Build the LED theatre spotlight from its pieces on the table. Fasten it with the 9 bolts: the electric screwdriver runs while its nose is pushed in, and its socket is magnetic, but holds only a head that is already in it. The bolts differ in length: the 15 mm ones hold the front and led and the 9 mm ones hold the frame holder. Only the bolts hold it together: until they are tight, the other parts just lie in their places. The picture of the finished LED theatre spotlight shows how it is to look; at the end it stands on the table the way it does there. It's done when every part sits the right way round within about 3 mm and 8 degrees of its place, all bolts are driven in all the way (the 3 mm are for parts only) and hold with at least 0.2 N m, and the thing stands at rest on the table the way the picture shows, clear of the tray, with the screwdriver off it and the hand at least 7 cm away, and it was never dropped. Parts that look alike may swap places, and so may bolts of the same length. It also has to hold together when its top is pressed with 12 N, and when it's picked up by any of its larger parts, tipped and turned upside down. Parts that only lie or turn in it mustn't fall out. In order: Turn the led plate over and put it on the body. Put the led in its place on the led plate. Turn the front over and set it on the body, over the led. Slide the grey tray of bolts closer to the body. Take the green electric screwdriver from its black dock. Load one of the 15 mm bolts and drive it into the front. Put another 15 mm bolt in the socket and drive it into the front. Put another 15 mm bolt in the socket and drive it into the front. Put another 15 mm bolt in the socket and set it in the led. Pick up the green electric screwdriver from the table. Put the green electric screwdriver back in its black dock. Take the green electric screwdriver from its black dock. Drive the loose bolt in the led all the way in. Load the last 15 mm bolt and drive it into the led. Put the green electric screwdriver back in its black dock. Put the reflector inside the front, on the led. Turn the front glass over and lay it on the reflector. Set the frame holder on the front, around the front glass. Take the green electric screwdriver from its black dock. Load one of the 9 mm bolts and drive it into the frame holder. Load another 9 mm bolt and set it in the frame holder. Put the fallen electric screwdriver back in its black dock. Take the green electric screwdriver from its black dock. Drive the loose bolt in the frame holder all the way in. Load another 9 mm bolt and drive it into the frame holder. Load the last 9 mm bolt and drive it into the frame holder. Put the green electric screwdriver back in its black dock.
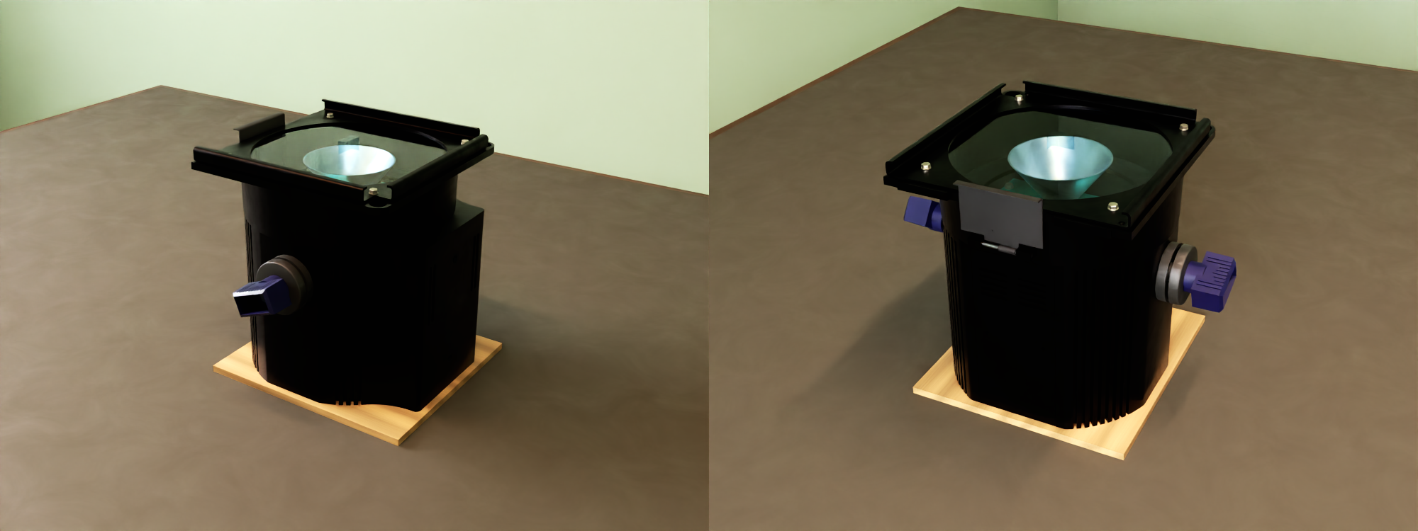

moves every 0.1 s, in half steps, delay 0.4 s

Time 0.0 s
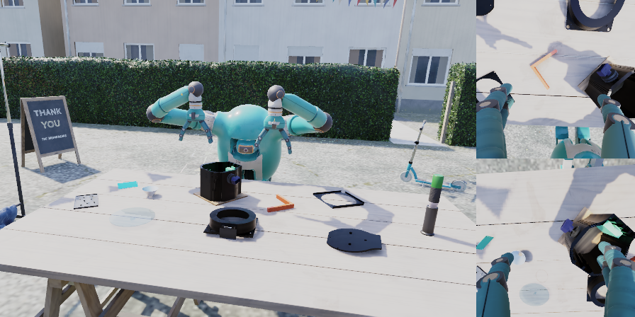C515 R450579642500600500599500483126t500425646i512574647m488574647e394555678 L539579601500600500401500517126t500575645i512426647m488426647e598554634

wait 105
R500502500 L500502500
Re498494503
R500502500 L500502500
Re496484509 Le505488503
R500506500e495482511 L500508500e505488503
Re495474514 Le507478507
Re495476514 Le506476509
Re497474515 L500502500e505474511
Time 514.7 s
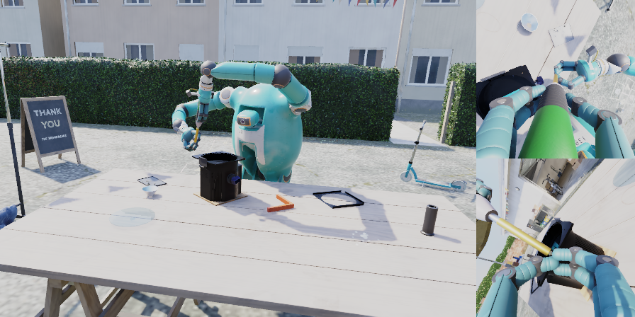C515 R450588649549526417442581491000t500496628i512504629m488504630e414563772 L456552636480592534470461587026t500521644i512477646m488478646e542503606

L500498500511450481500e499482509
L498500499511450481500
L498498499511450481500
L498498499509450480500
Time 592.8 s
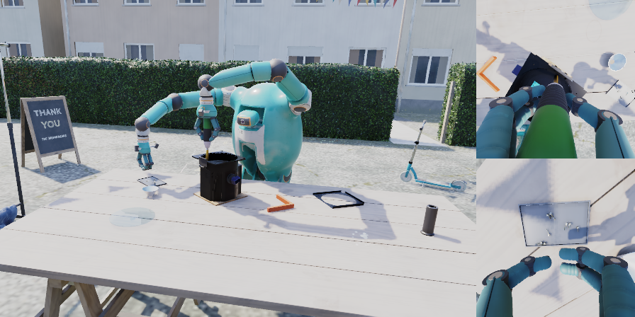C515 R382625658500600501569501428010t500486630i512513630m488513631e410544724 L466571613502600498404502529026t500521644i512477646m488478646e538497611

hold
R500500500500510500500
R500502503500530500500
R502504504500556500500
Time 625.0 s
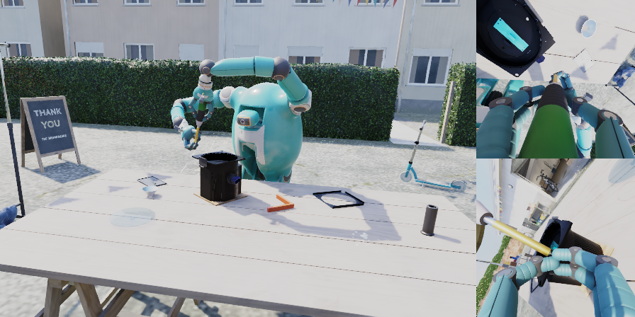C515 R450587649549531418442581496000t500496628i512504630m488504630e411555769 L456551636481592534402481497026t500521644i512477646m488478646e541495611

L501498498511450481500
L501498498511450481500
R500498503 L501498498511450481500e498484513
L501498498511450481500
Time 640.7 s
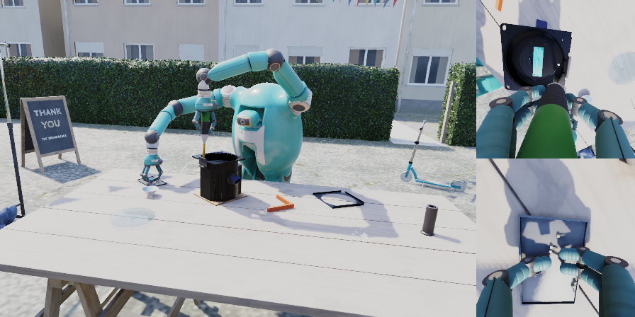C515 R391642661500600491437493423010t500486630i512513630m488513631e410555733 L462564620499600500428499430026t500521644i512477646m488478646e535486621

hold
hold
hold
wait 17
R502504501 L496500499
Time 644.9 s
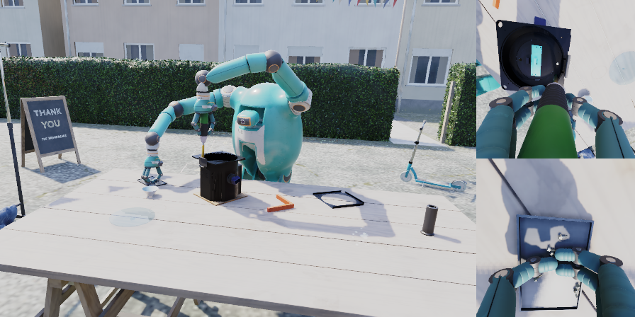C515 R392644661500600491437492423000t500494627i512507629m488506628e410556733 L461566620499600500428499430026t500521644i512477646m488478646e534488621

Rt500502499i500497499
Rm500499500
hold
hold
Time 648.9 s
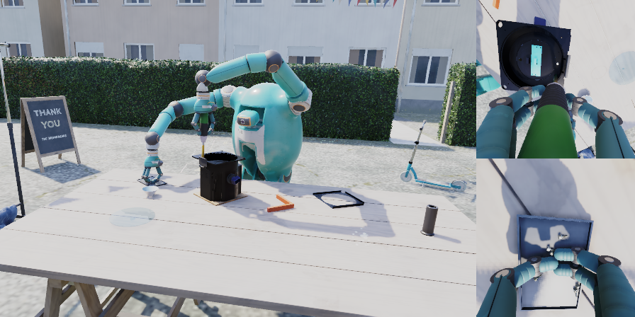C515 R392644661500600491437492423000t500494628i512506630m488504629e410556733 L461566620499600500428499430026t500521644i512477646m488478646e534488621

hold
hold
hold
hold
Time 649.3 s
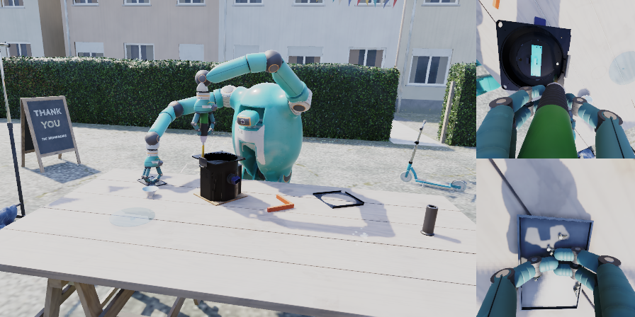C515 R392644661500600491437492423000t500495628i512506630m488504629e410556733 L461566620499600500428499430026t500521644i512477646m488478646e534488621

hold
hold
hold
hold
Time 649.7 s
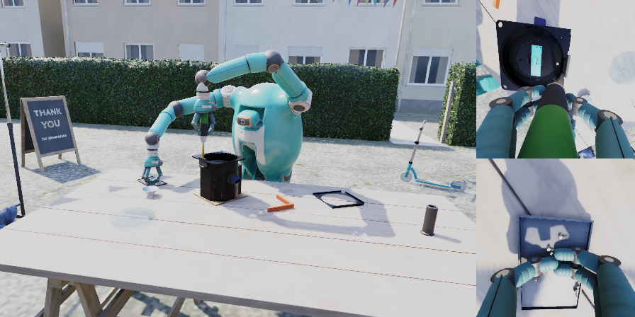C515 R392644661500600491437492423000t500495628i512506630m488504629e410556733 L461566620499600500428499430026t500521644i512477646m488478646e534488621

hold
Ri500497499
hold
hold
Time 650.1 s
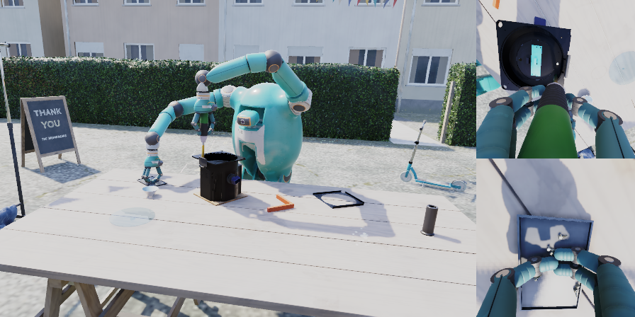C515 R392644661500600491437492423000t500495628i512506630m488504629e410556733 L461566620499600500428499430026t500521644i512477646m488478646e534488621

L501500498
L500494500
L500492500
hold
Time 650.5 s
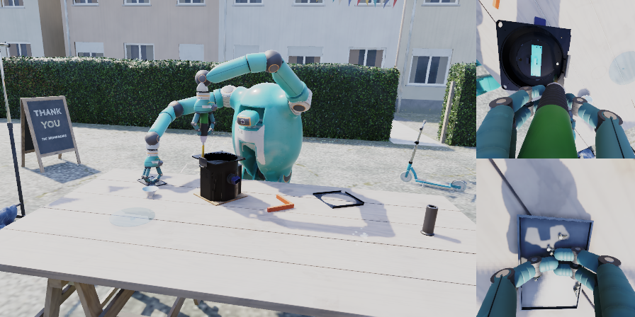C515 R392644661500600491437492423000t500495628i512507630m488504629e410556733 L461566620499600500428499430026t500521644i512477646m488478646e534488621

hold
hold
L500502497
L500504497
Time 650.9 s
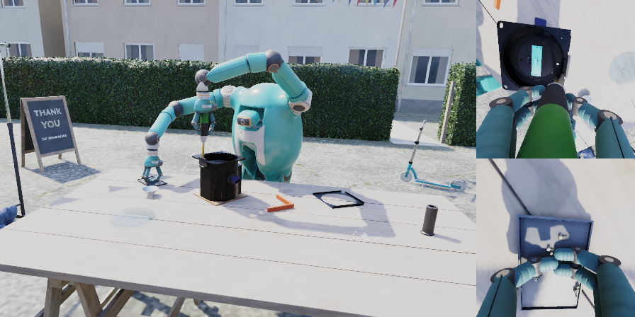C515 R392644661500600491437493423000t500495628i512507630m488504629e410556733 L461566620499600500428499430026t500521644i512477646m488478646e534488621

L500506500
L500506503
hold
hold
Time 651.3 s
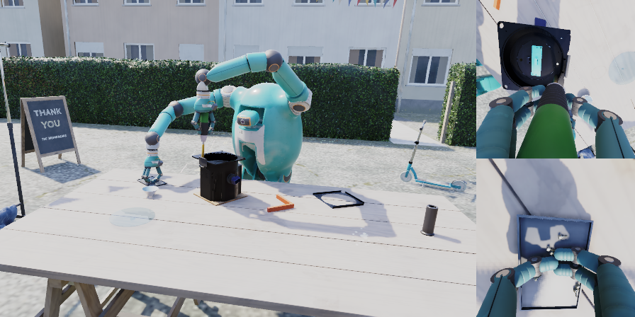C515 R392644661500600491437492423000t500495628i512507630m488504629e410556733 L461565619499600500428499430026t500521644i512477646m488478646e534488621

L498500499
hold
hold
L500498500
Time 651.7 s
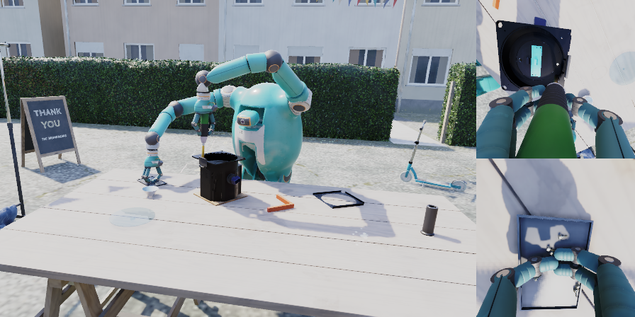C515 R392644661500600491437492423000t500495628i512507630m488504629e410556733 L461567620499600500428499430026t500521644i512477646m488478646e534488621

hold
hold
hold
Li500519493
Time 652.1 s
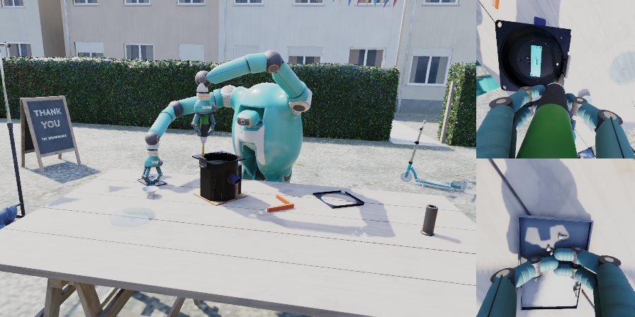C515 R392644661500600491437492423000t500495628i512507630m488504629e410556733 L461567619499600500428499430026t500521644i512477646m488478646e534488621

L500498500
hold
hold
hold
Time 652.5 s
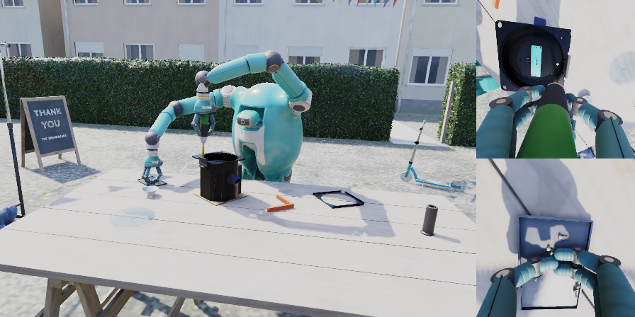C515 R392644661500600491437492423000t500495628i512507630m488504629e410556733 L461567619499600500428499430026t500521644i512477646m488478646e534488621

hold
hold
hold
hold
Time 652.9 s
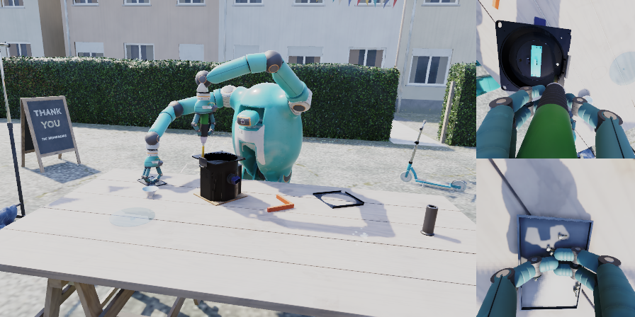C515 R392644661500600491437492423000t500495628i512507630m488504629e410556733 L461567619499600500428499430026t500521644i512477646m488478646e534488621

hold
hold
hold
hold
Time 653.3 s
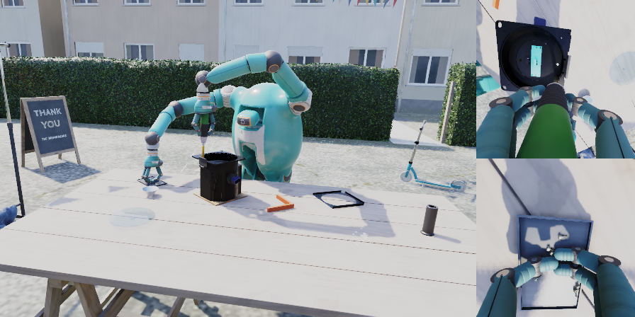C515 R392644661500600491437492423000t500495628i512507630m488504629e410556733 L461567619499600500428499430026t500521644i512477646m488478646e534488621

hold
hold
hold
hold
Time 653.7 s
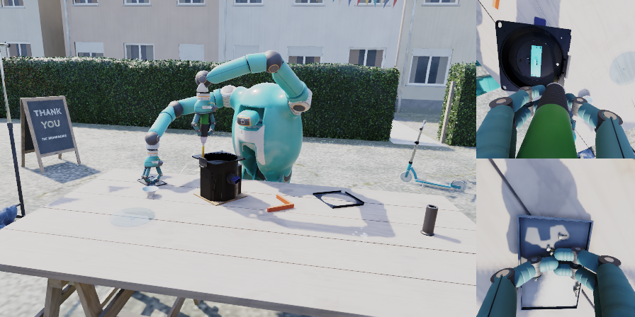C515 R392644661500600491437492423000t500495628i512507630m488504629e410556733 L461567619499600500428499430026t500521644i512477646m488478646e534488621

hold
hold
hold
hold
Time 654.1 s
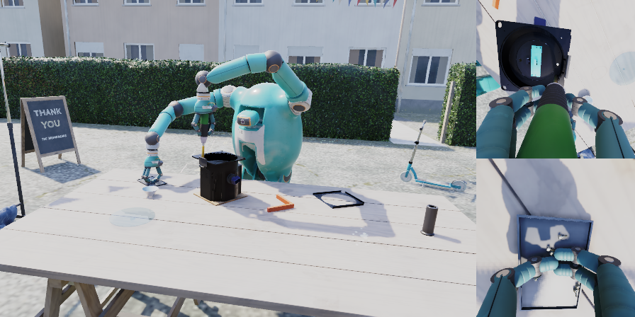C515 R392644661500600491437492423000t500495628i512507630m488504629e410556733 L461567619499600500428499430026t500521644i512477646m488478646e534488621

Rt500504497
L500500500
R500502500 L502504501
R500498500 L503508500
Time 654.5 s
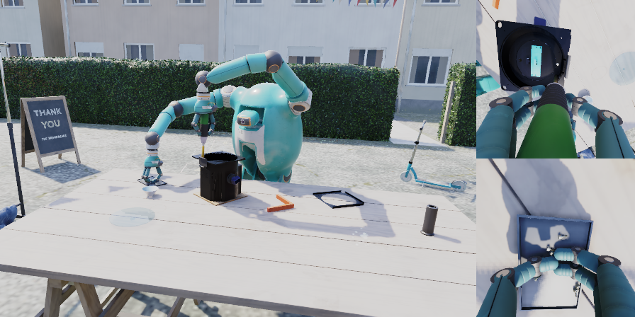C515 R392644661500600491437492423000t500495628i512507630m488504629e410556733 L461567619499600500428499430026t500521644i512477646m488478646e534488621

R500494500 L501508498
R500492500 L500506500
L502510501
L502512501m500514496
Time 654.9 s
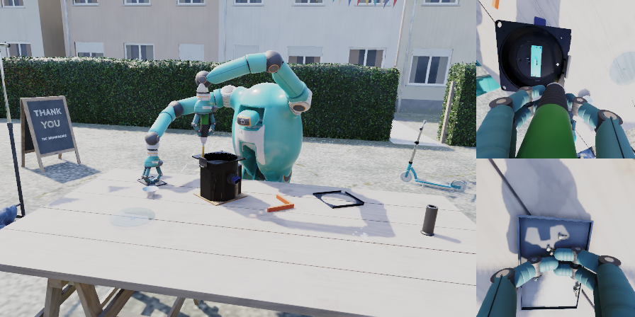C515 R392644661500600491437492423000t500495628i512507630m488504629e410556733 L462568620499600500428499430026t500521644i512477646m488478646e534488620

R500500500
hold
L501508498
hold
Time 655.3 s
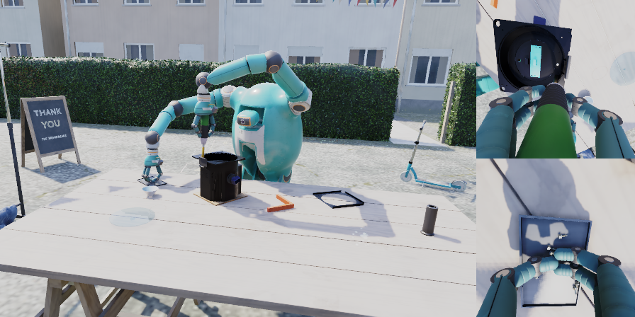C515 R392643661500600491437492423000t500495628i512507630m488504629e410555733 L462569619498600500428499430026t500521644i512477646m488478646e534489620

hold
L501508498
L501510498
hold
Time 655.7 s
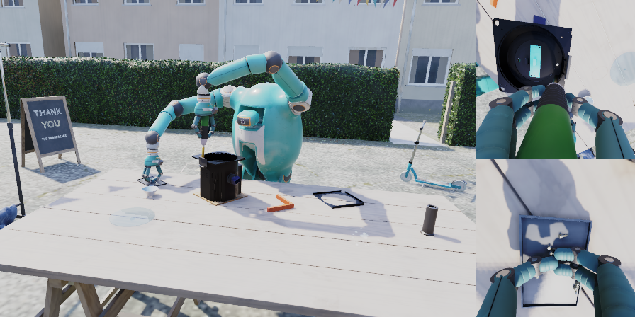C515 R392643661500600491437493423000t500495628i512507630m488504629e410555733 L462569619498600500429499430026t500521644i512477646m488478646e534489620

L502508501
hold
hold
hold
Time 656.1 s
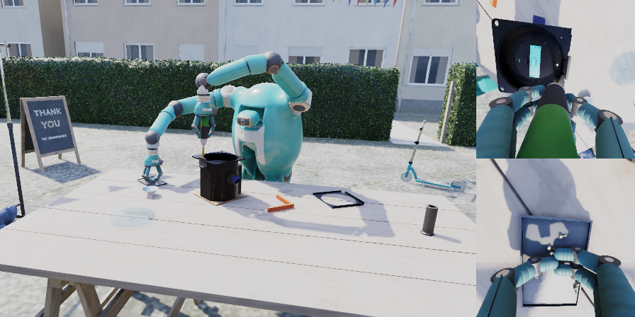C515 R392643661500600491437493423000t500495628i512507630m488504629e410555733 L462569619498600500429499430026t500521644i512477646m488478646e534489620

L500508500
hold
hold
hold
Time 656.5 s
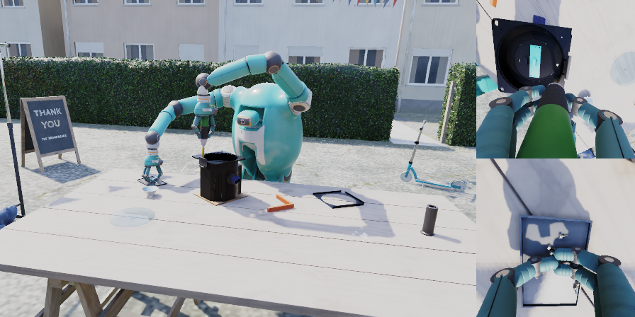C515 R392643661500600491437493423000t500495628i512507630m488504629e410555733 L462570619498600500429499430026t500521644i512477646m488478646e534489620

L502510501
hold
hold
L501508498
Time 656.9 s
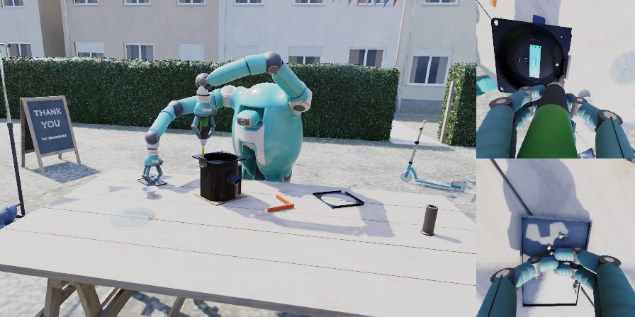C515 R392643661500600491437493423000t500495628i512507630m488504629e410555733 L461570619499600500429499430026t500521644i512477646m488478646e534489620

hold
hold
hold
hold
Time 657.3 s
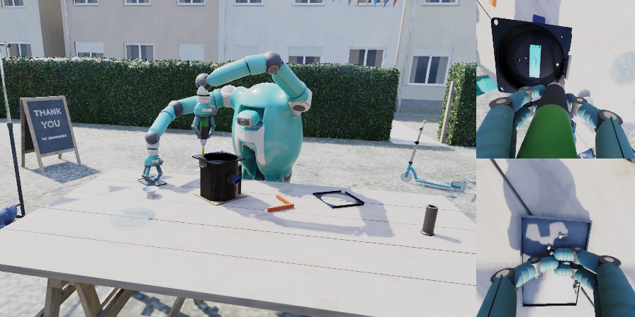C515 R392643661500600491437492423000t500495628i512507630m488504629e410555733 L461570619498600500429499430026t500521644i512477646m488478646e534489620

Ri500498499
L502508501
L502510501
Ri500497499m500498499
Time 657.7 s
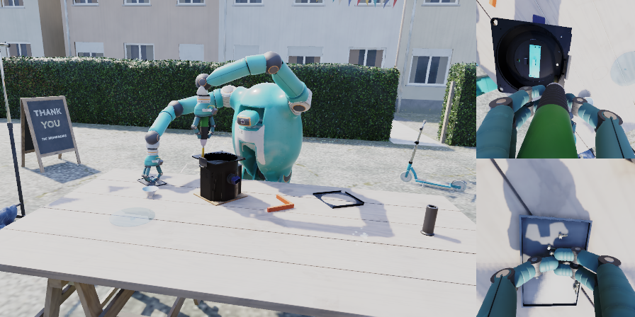C515 R392643661500600491437493423000t500495628i512507630m488504629e410555733 L461570619499600500429499430026t500521644i512477646m488478646e534489620

Li500518494
hold
L501510498
hold
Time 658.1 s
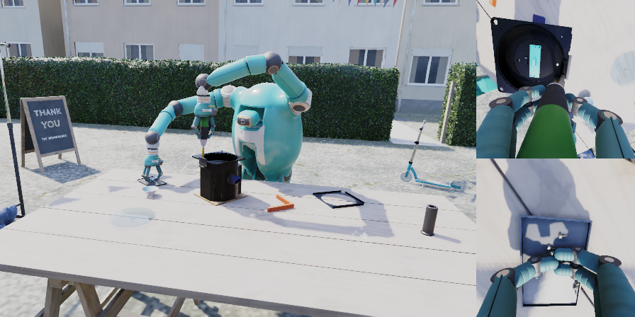C515 R392643661500600491437492423000t500495628i512507630m488504629e410555733 L461570619498600500429499430026t500521644i512477646m488478646e534489620

hold
L503510500
hold
hold
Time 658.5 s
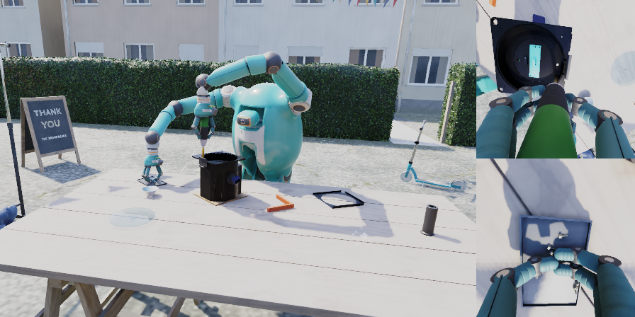C515 R392643661500600491437492423000t500495628i512507630m488504629e410555733 L461570619499600500429499430026t500521644i512477646m488478646e533490620

hold
hold
hold
hold
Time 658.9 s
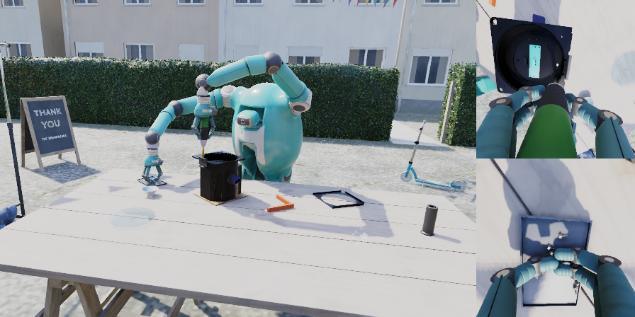C515 R392643661500600491437492423000t500495628i512507630m488504629e410555733 L461571619498600500429499430026t500521644i512477646m488478646e533490620

hold
hold
L500510500
Ri500497500
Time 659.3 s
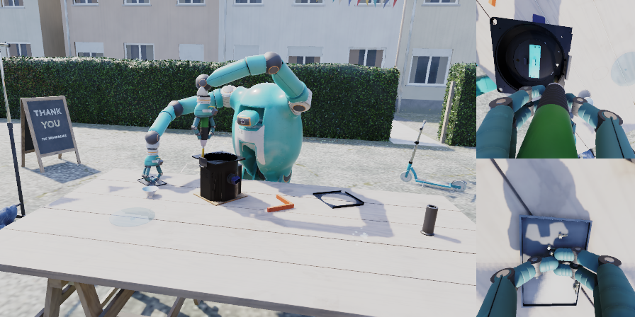C515 R392643661500600491437492423000t500495628i512507630m488504629e410555733 L461571619498600500429499430026t500521644i512477646m488479646e534490620

hold
L503508500
Ri500497499
Rt500502500i500497498
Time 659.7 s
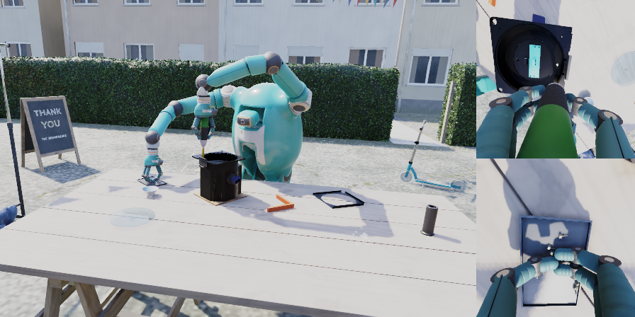C515 R392643661500600491437492423000t500495628i512507630m488504629e410555733 L461571619498600500429499430026t500521644i512477646m488479646e533490620

Ri500497498
hold
Rt500502499
hold
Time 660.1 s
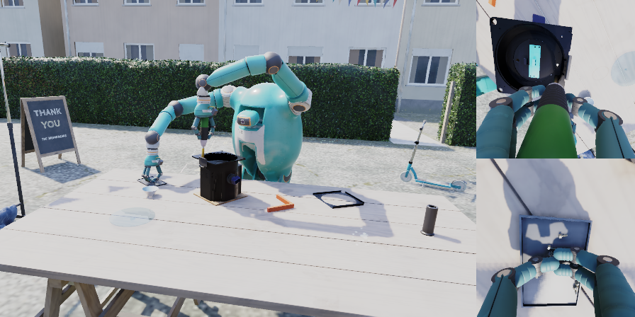C515 R392643661500600491437492423000t500496627i512505631m488504629e410555733 L461571619498600500429499430026t500521644i512477646m488479646e533490620

hold
hold
hold
hold
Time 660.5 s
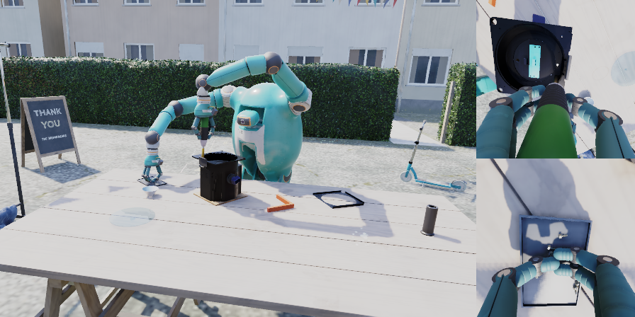C515 R392643661500600491437492423000t500496627i512506631m488504629e410555733 L461571619498600500428499430026t500521644i512477646m488479646e533490620

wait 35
R498498499
R498490499
R500478497497504498500
R506464499490514490500
R516448501483524483500
R532432503474536475500
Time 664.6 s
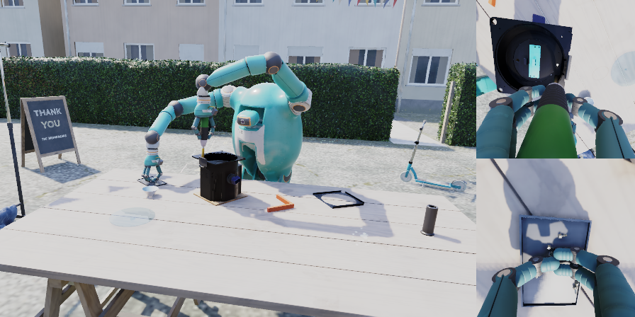C515 R392642661500600491437492423000t500496627i512505631m488504629e410555733 L461571619498600500429499430026t500521644i512477646m488479646e534490620

R548422504470546467500e490466581
R560426508470548459500
R568434508470546455500
R573440507473544452500
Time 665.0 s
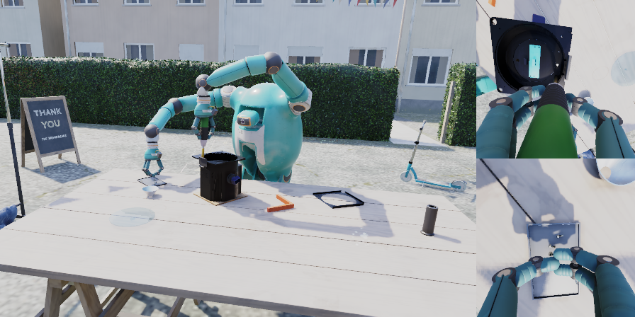C515 R394633661506598480426491433000t500496627i512505631m488504629e408552739 L461571619498600500428499430026t500521644i512477646m488479646e534490620

R576440507475542448500
R577440505477538445500
R575442504480534442500
R575444504481532440500
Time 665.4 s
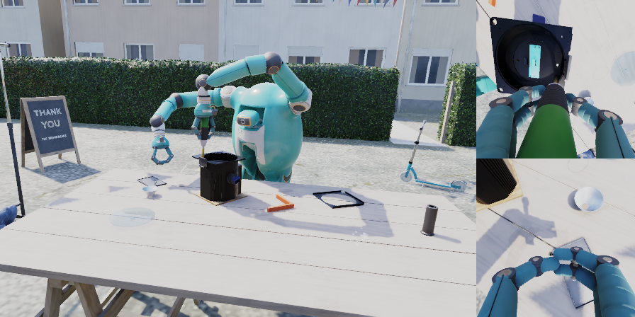C515 R406618662521588458408502460000t500496627i512505631m488504629e407546757 L461571619498600500428499430026t500521644i512477646m488479646e534490620

R575446504482528439500
R572446501485524441500
R564448499487520445500
R546462498490512459500
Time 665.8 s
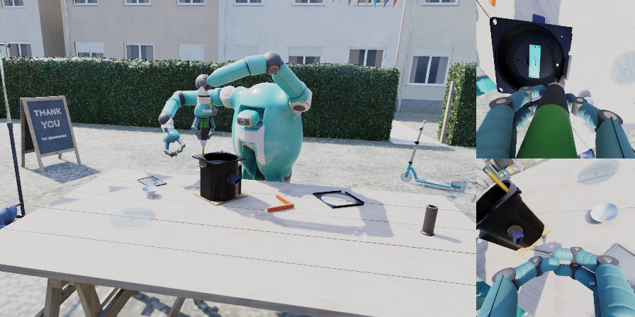C515 R425603662538564433409540487000t500496627i512505631m488504629e409544771 L461571619498600500428499430026t500521644i512477646m488479646e534490620

R527478499493506475500e511534515
hold
R503500500500500497500
hold
